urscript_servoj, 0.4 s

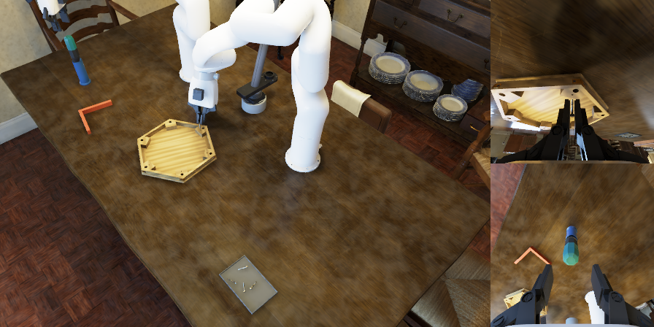R joints -7 -1 -27 108 0 72 18, 451 -603 285, 1 0 -100, -80 -60 0, 56. L joints 35 6 36 139 -36 47 -51, 246 -20 78, 33 19 -92, -49 87 0, 6. Camera 828 887 1084, -42 -48 -77, -75 66 0
servoj([-0.1299, -0.0131, -0.4773, 1.8897, -0.0063, 1.2589, 0.3194]) # right
rq_move(94) # right
servoj([0.6184, 0.1058, 0.6266, 2.4266, -0.6322, 0.8156, -0.8979]) # left
rq_move(238) # left

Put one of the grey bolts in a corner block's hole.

servoj([0.6203, 0.1198, 0.6230, 2.4267, -0.6490, 0.8096, -0.8829]) # left
rq_move(255) # left
